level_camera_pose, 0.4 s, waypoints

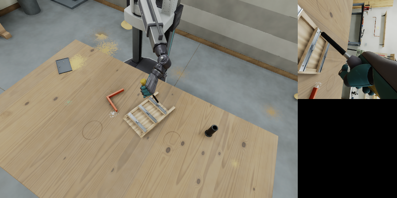R 8 773 527, -76 63 -14, 13 -6 -99, 0, tips 36 64 103, 19 31 73, 5 29 74, -8 26 68, -20 28 67. Base. Camera 943, 6 84 54, 100 -7 0
R502693382424563486513494401000t500500500i500500500m500500500r500500500l500500500 B500500500

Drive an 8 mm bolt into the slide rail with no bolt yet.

R518692371421537451554505416000t498503499i500499492r500501492l502500484
